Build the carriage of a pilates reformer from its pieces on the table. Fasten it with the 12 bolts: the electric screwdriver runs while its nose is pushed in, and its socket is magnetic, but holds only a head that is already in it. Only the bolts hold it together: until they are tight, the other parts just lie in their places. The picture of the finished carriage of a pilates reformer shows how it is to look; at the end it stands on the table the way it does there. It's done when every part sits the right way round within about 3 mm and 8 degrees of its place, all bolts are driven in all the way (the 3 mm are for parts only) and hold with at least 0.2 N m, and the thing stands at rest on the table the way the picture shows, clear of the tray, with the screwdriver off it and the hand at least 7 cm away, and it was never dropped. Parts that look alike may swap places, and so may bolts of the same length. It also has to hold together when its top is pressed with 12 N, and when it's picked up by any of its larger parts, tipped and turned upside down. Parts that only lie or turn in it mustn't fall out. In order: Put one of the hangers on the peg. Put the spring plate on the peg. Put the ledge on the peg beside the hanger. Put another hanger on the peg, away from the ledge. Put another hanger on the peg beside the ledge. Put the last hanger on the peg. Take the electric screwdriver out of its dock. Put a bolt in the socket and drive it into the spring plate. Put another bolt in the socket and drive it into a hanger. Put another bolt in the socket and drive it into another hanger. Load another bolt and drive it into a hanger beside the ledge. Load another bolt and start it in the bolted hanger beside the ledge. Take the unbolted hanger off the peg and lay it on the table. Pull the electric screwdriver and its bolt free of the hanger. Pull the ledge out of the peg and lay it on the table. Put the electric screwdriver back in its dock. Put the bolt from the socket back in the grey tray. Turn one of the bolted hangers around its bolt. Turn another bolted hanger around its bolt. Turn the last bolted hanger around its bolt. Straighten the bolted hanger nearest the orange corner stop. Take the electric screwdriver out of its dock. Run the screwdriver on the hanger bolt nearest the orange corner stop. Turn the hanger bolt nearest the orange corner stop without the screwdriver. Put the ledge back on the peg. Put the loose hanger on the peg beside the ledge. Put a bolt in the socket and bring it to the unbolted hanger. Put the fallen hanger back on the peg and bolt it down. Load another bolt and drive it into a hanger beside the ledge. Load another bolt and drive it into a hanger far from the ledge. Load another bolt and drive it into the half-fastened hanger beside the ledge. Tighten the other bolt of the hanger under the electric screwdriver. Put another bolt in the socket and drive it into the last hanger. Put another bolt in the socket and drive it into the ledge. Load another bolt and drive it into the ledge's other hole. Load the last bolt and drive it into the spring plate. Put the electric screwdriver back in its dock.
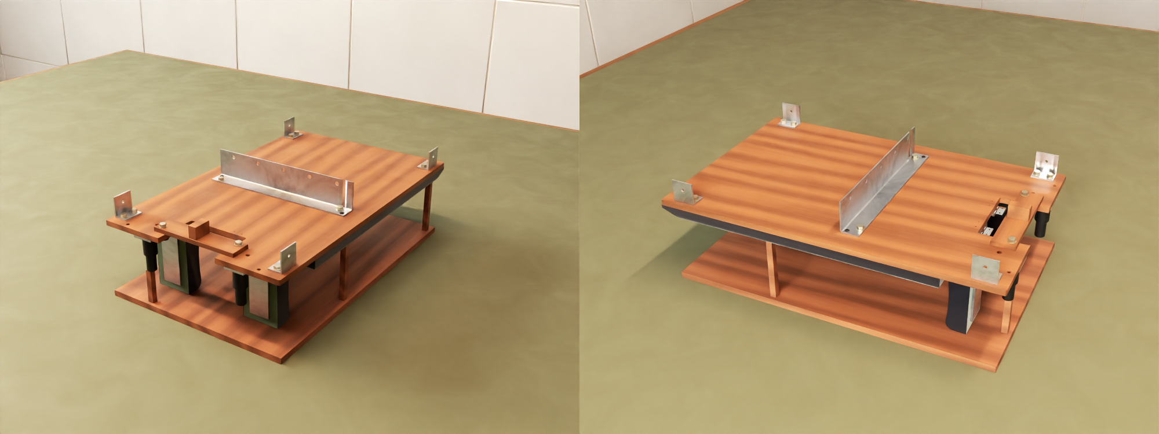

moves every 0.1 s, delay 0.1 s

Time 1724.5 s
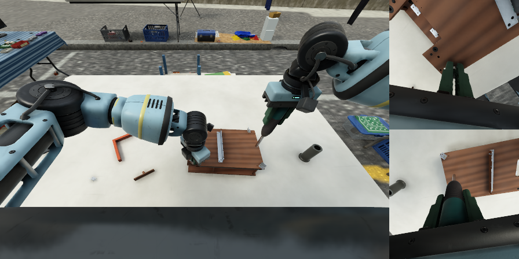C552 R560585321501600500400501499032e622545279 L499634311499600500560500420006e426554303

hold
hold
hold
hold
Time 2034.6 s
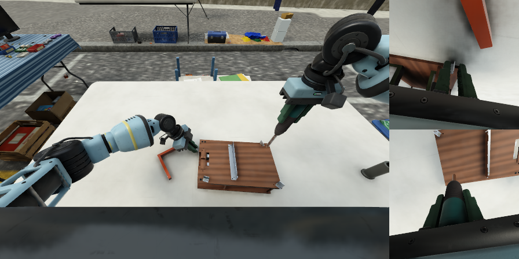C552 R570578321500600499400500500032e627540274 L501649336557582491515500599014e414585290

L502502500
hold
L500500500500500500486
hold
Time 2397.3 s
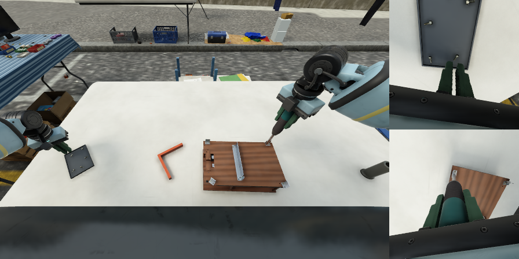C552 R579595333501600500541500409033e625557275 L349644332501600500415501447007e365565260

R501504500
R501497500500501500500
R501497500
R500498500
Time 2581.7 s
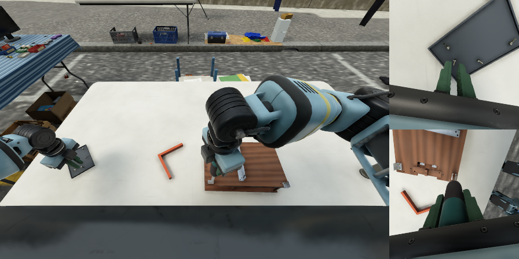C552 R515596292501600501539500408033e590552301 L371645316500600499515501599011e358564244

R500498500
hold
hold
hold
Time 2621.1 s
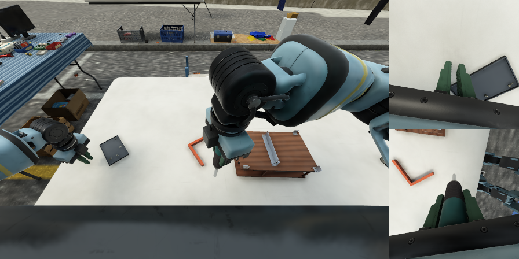C552 R517583293502600500531500405033e591541301 L390643323500600499515501599011e365572252

L547494519
L538503515
L527511511
L514513506
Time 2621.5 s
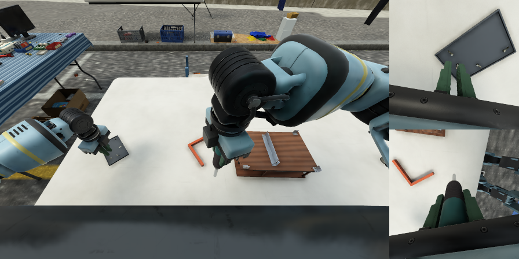C552 R517583293502600500531500405033e591541301 L406643329499600499515501599011e372578262

L504510502
L499506500
L499503500
hold
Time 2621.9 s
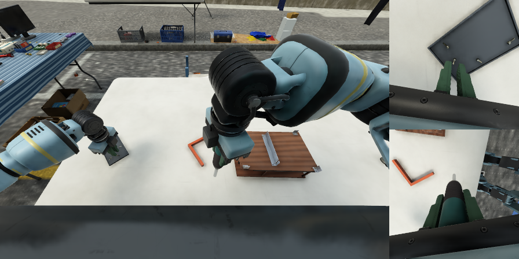C552 R517583293502600500531500405033e591541301 L408647330500600499515501599011e374580262

L500501500
hold
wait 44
L500501500
L500502500
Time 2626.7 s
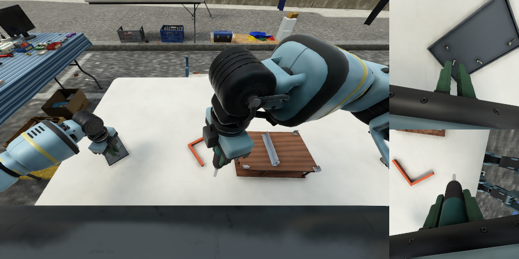C552 R517583293502600500531500405033e591541301 L408647330500600499515501599011e374580262

L500504500500500499500
L500505500
L501505500
L501506500
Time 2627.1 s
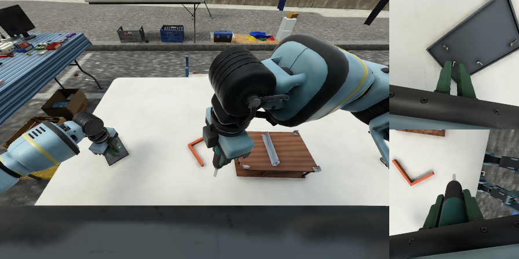C552 R517583293502600500531500405033e591541301 L408649330500600499515500599011e374581262

L500506499
L500506499
L500505500
L500505500
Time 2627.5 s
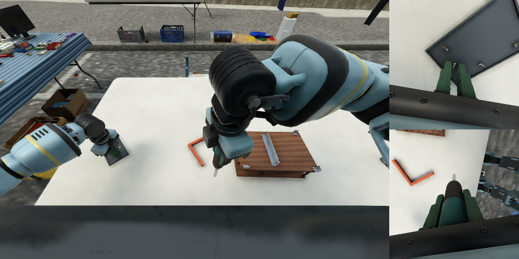C552 R517583293502600500531500405033e591541301 L408652330500600499515501599011e375582262

L500503500
L500502500
L500501500
L500502500
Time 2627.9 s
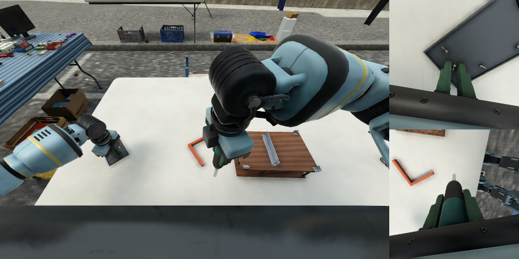C552 R517583293502600500531500405033e591541301 L408653330500600499515500599011e375582262

hold
L500501500
L500501500
L500502500
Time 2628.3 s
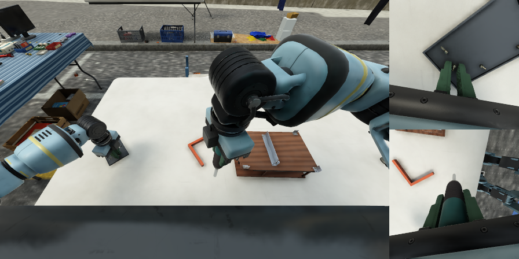C552 R517583293502600500531500405033e591541301 L408653330500600499515500599011e375582262

hold
L500500500
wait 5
L500500500500500500497
hold
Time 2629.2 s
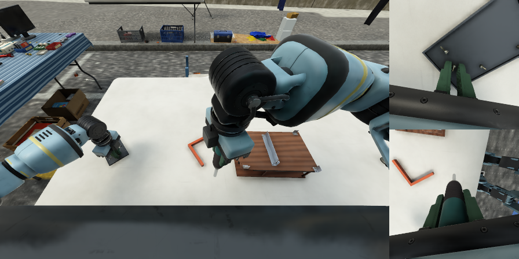C552 R517583293502600500531500405033e591541301 L408653330500600499515500599008e375583262

L499500499500500500497
hold
L500500500
hold
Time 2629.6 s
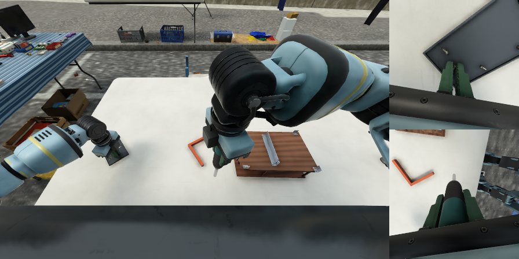C552 R517583293502600500531500405033e591541301 L408653330500600499515500599006e375582262

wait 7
L500499500
L500497500
L499495500
L499495501
L498497504
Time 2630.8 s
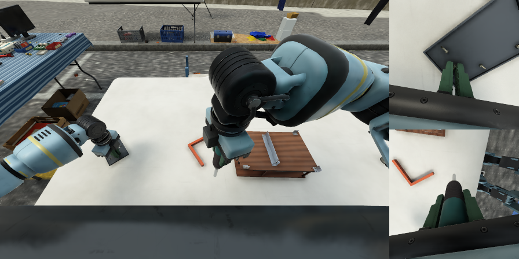C552 R517583293502600500531500405033e591541301 L408652330500600499515500599006e375582262

L498500505
L499503503
L500505501
L500504500
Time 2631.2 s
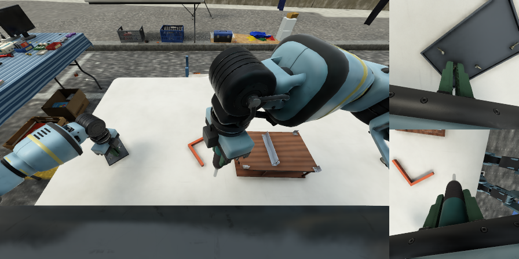C552 R517583293502600500531500405033e591541301 L407652332500600499515500599006e375582263

L500502500
hold
L500500499500500500505
hold
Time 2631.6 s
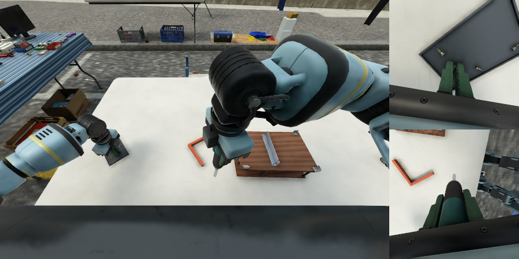C552 R517583293502600500531500405033e591541301 L407653332500600499515500599010e376583263

L500500500
hold
L500499500
L500497500
L500497500
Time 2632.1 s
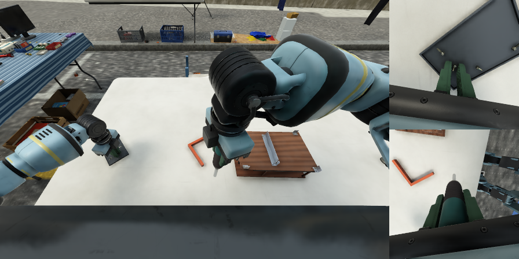C552 R517583293502600500531500405033e591541301 L407652332500600499515500599011e375582263

L500498500
hold
hold
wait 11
L500500500500500500503
